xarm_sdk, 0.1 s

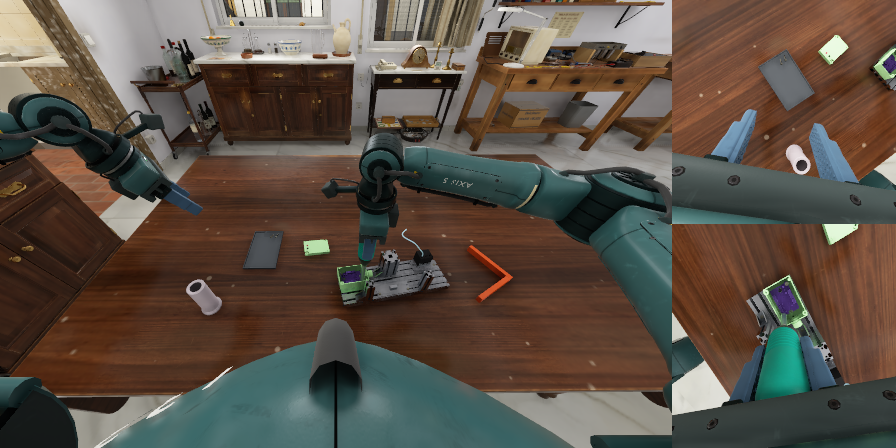R 422 -69 180, 0 0 -100, 100 -10 0, 36. L 481 314 259, 30 -30 -91, -71 -71 0, 60. Base. Head 0 45. Camera 111 0 560, 71 0 -71, 0 -100 0
right.set_servo_cartesian([421.5, -68.9, 180.4, 179.8, -0.2, 84.3])
right.set_gripper_position(278)
left.set_servo_cartesian([480.7, 313.5, 258.6, 179.8, -25.1, -45.0])
left.set_gripper_position(466)
base.move(0.0, 0.0, 0.0)
head.move(0.0, 45.1)

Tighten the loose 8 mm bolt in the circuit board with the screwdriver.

right.set_servo_cartesian([421.9, -69.0, 180.3, 179.9, -0.2, 84.3])
right.set_gripper_position(3)
left.set_servo_cartesian([480.6, 313.6, 258.7, 179.8, -25.1, -45.0])
